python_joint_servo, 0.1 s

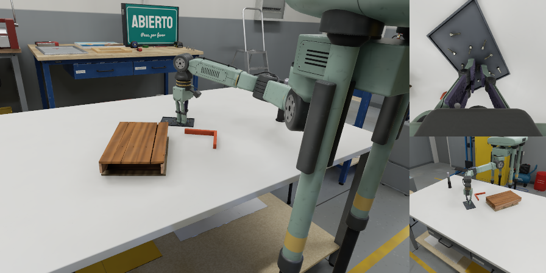R joints 35 82 -77 71 78 -100 11, 851 -2 22, 0 -1 -100, 40 -92 1, 10. Torso joints 596. Base. Camera -174 598 460, 75 -53 -40, -56 -83 5
arm.servo_j([0.605, 1.440, -1.350, 1.247, 1.368, -1.741, 0.194])
arm.gripper.move(0.010)
torso.move(0.596)
base.move(0.000, 0.000, 0.000)

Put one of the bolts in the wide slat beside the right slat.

arm.servo_j([0.604, 1.437, -1.352, 1.245, 1.365, -1.738, 0.192])
